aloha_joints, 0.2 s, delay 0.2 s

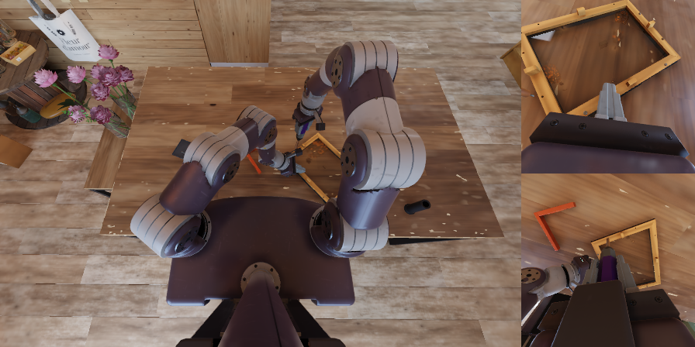R joints -2 30 40 78 1 33 -28, 478 -169 205, 0 1 -100, 50 -87 -1, 31. L joints -35 76 23 75 121 43 7, 366 -188 36, 1 -73 -69, -100 0 -1, 0. Torso joints 814. Base. Head 0 68. Camera 0 -1 905, 37 0 -93, 0 -100 0
[-0.618, 1.334, 0.394, 1.301, 2.106, 0.749, 0.116, 0.00, -0.044, 0.521, 0.694, 1.353, 0.019, 0.571, -0.497, 0.33, 0.814, 0.000, 0.000, 0.000, -0.001, 1.185]

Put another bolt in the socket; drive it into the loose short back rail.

[-0.620, 1.338, 0.394, 1.298, 2.105, 0.746, 0.119, 0.00, -0.042, 0.529, 0.700, 1.352, 0.020, 0.557, -0.499, 0.00, 0.814, 0.000, 0.000, 0.001, 0.000, 1.186]
